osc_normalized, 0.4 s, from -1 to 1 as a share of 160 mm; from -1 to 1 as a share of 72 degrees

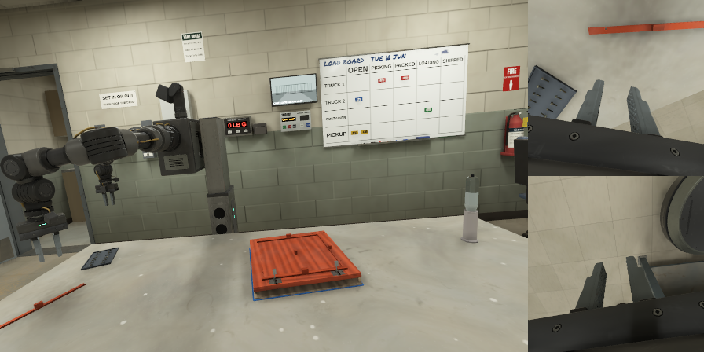R 590 -77 100, 0 1 -100, -100 -10 0, 28. L 301 656 116, 0 -1 -100, 68 73 0, 32. Base. Camera -418 1368 428, 4 -99 -16, -100 -2 -9

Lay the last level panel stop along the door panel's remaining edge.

[0.000, 0.000, 0.000, 0.000, 0.000, 0.000, 0.50, -0.112, 0.495, -0.036, -0.003, 0.002, 0.171, 0.42, 0.000, 0.000, 0.000]
